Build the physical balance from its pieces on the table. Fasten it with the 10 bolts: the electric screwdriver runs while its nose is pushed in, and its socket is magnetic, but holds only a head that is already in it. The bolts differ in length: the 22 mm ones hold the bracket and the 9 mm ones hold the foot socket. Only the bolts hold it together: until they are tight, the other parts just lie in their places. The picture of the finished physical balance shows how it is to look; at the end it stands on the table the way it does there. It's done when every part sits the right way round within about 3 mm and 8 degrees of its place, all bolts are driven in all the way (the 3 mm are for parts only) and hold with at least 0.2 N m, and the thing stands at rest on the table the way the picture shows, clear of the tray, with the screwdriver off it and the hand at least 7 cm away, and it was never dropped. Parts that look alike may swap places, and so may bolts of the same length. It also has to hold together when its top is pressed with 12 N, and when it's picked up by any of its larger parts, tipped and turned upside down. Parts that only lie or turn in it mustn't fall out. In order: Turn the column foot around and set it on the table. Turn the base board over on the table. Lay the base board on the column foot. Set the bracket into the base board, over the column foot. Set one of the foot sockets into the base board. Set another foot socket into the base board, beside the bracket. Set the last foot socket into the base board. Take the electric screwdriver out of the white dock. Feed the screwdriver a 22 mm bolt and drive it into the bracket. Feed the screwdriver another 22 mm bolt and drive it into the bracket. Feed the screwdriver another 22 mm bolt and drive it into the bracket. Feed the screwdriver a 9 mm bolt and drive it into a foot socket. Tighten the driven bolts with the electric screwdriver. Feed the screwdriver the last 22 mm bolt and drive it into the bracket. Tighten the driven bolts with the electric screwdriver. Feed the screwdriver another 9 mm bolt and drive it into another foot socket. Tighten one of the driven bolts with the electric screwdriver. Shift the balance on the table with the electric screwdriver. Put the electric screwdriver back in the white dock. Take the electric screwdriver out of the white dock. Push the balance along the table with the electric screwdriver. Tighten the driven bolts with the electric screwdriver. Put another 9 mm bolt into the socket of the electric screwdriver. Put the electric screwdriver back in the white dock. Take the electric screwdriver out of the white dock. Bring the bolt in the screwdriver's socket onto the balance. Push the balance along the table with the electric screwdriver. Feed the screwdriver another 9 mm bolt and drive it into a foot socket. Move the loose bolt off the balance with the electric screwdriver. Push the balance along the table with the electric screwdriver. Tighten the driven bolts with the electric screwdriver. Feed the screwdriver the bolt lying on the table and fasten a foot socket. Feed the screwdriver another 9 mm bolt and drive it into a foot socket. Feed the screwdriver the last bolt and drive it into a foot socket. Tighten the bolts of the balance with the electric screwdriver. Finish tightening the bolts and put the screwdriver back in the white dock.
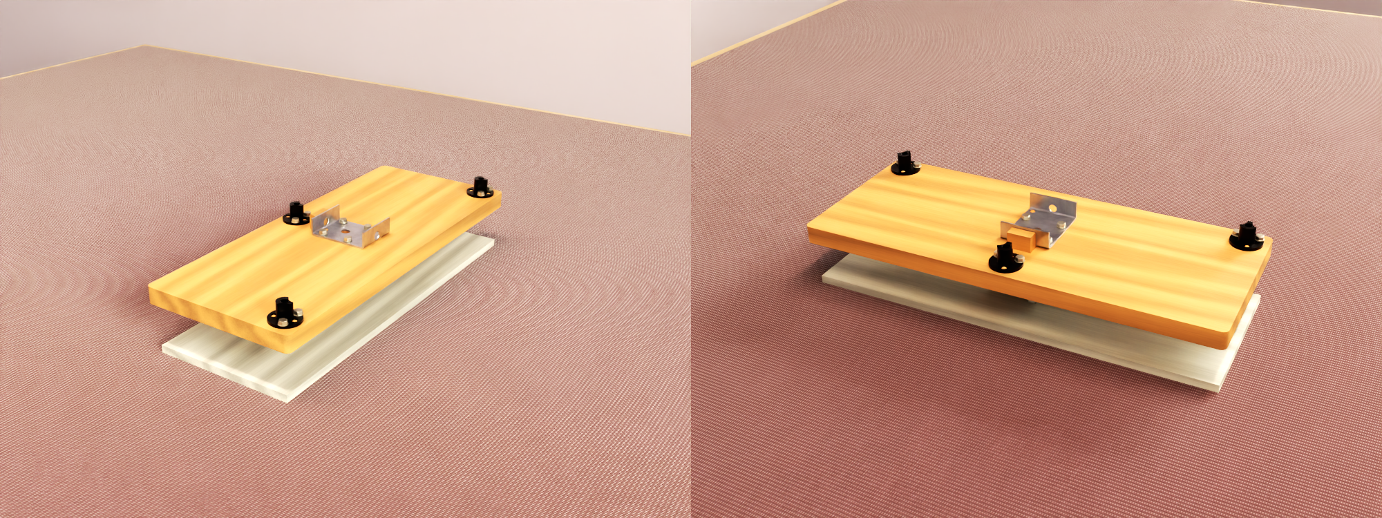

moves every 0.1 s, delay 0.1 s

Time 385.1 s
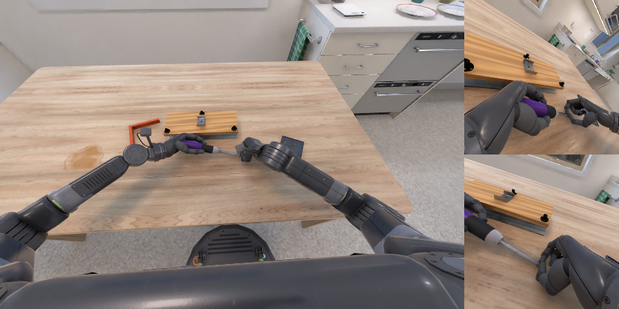C558 R508640334462592502502498600000t517541604i520552609m507544566r490542558l478541553e594613271 L469627335593534489495481402023t516472624i523434625m506434624r490457556l478458551e379596252 E497553

R499499499i500496497 Lt503479493
R499498499
hold
R500498500 Lt502479493
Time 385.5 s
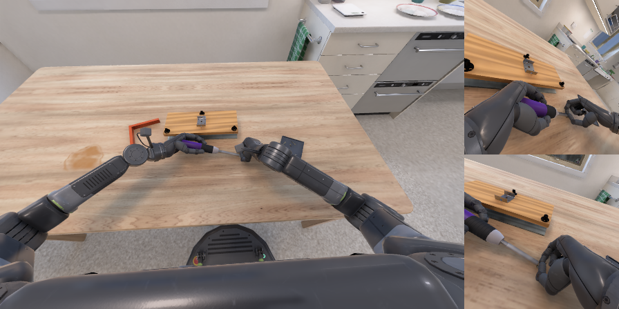C558 R508640334462592502502498600000t518540605i519551608m507544565r490542558l478541553e594613271 L469627335593534489496481402023t516472624i523434625m506434624r490457556l478458551e379596252 E497553

hold
R500500499
R500501499
hold
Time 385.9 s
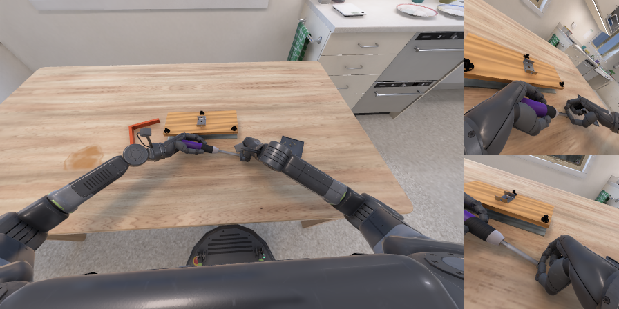C558 R508640334462592502502498600000t518540605i519551608m507544565r490542558l478541553e594614271 L469627335593534489496481402023t516472624i523434625m506434624r490457556l478458551e379596252 E497553

R500501500
hold
hold
R500501499
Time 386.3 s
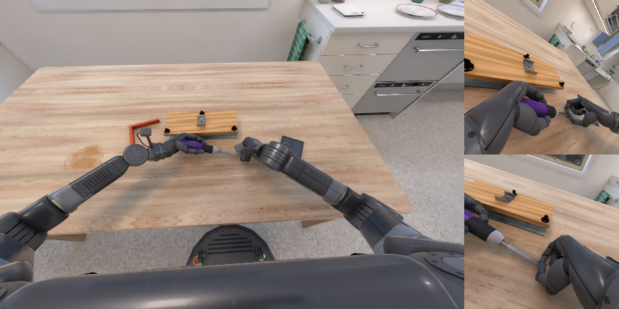C558 R507640335462592502502498600000t518540605i519551608m507544565r490542558l478541553e593614271 L469627335593534489496481402023t516472624i523434625m506434624r490457556l478458551e379596252 E497553

hold
hold
L501498499498499500500
L500499499494498500500
L500499499489497501500
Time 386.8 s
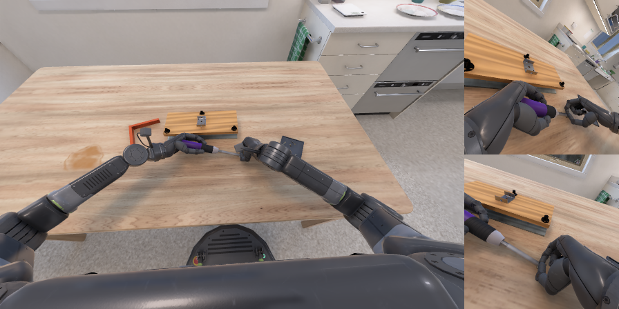C558 R507640335462592502502498600000t518540605i519551608m507544565r490542558l478541553e593614271 L469627335594534489496480402023t516472624i523434625m506434624r490457556l478458551e379596252 E497553

L500499500483495501500t501479493m500509497
R500500499 L500499500479494501500
L500499500478493501500
R499500499 L501499499478493501500
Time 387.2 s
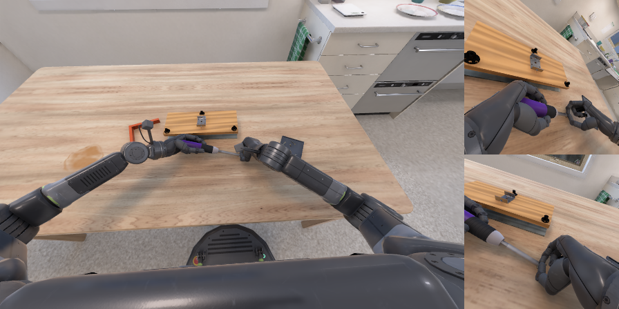C558 R507640335462592502502498600000t518540605i519551608m507544565r490542558l478541553e593614271 L469627335594532488502460409023t516472624i523434625m506434624r490457556l478458551e377590255 E497553

R499499499 L501499499477493501500
L501499499477493502500
L501499500477493502500
L501499499478493501500
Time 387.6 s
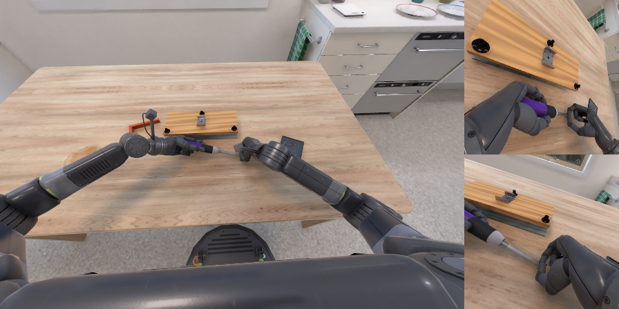C558 R507640335462592502502498600000t518540605i519551608m507544565r490542558l478541553e593614271 L469627334595529489513431429023t516472624i523434625m506434624r490457556l478458551e378587261 E497553

L501499499478493501500
R500500499 L501499499478494501500
L501499499480495501500
R500501499 L501499498487496501500
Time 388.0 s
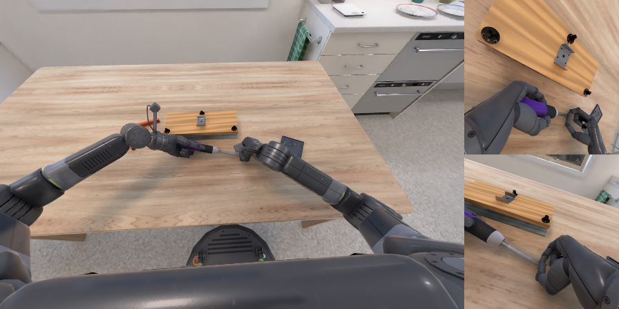C558 R507640335462592502502498600000t518540605i519551608m507544565r490542558l478541553e593614271 L469627334596526490519412455023t516472624i523434625m506434624r490457556l478458551e380586265 E497553

L501498499501500501500e499496501
R500500499 L501498499512504500500
L501498499519507500500
L501499499522507500500
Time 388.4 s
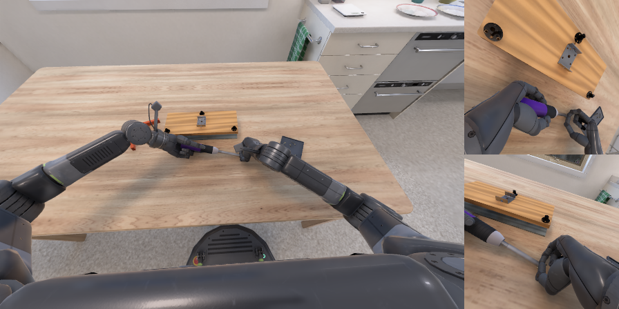C558 R507640335462592502502498600000t518540605i519551607m507544565r490542558l478541553e593614271 L469627334596526490519413455023t516472624i523434625m506434624r490457556l478458551e379585265 E497553

L501498500523507499500
L501499500523508499500
R499501499 L501499500523508500500
L501498500523507500500
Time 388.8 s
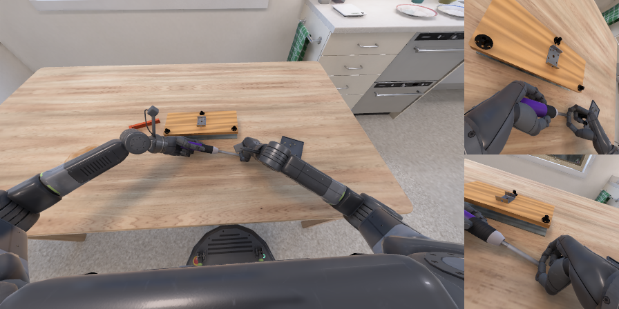C558 R507640335462592502502498600000t518540605i519551607m507544565r490542558l478541553e593614271 L469627335595529488511433426023t516472624i523434625m506434624r490457556l478458551e378588259 E497553

L501498499522507500500
L501499499522507499500
R499500499 L501499500522507499500
L501499500521506499500
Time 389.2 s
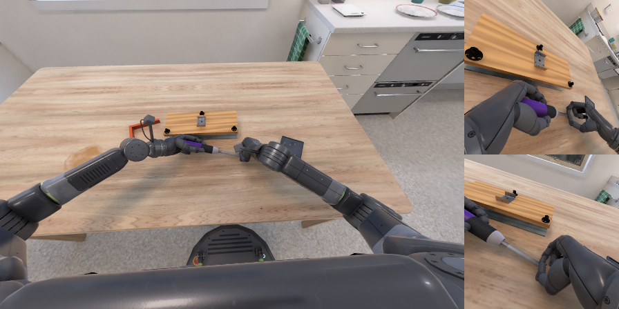C558 R507640335462592502502498600000t518541605i519551607m507544565r490542558l478541553e593614271 L469627335594532488503456410023t516472624i523434625m506434624r490457556l478458551e377590256 E497553

L502499499518505500500
L502499499513504500500
hold
hold
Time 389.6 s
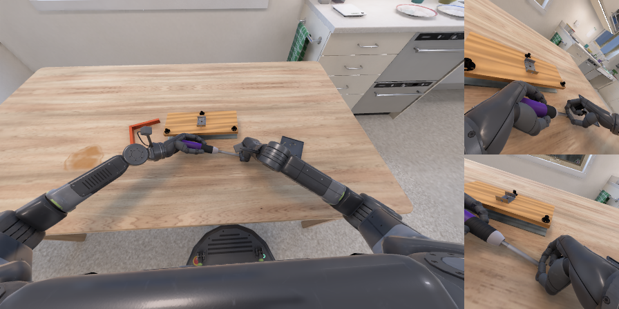C558 R507640335462592502502498600000t518541605i519551607m507544565r490542558l478541553e593614271 L469627335593534489496480402023t516472624i523434625m506434624r490457556l478458551e379595252 E497553

hold
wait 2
R500500500
R501500499t500501500i500498499m500500501r500500501l501500501
R503500499m499500502r500499502
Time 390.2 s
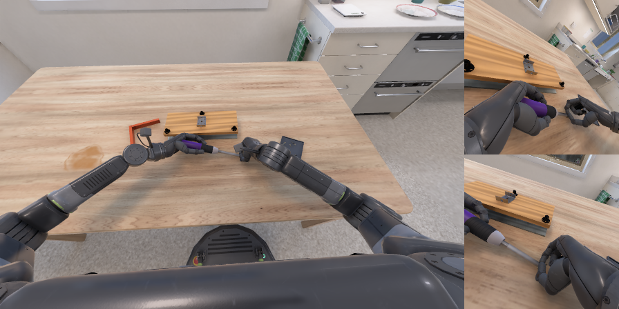C558 R507640335462592502502498600000t518540605i519551607m507544566r490542558l478541553e593614271 L469627335593534489495481402023t516472624i523434625m506434624r490457556l478458551e379596252 E497553

R505500499t500500501l501499502
R507500500m500500502r500499502l500499502
R509500499t500499501i500499500m500500503
R510500499r500500502l500500502
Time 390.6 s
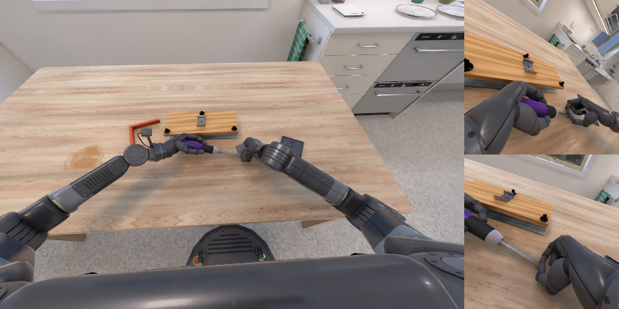C558 R509640334462592502502498600000t518540605i519551608m506544568r490541561l479540555e595613270 L469627335593534489495481402023t516472624i523434625m506434624r490457556l478458551e379596252 E497553

R510500499m500500502
R509500500i500499499m500500502
R507500500
R505499499 Lt501479493
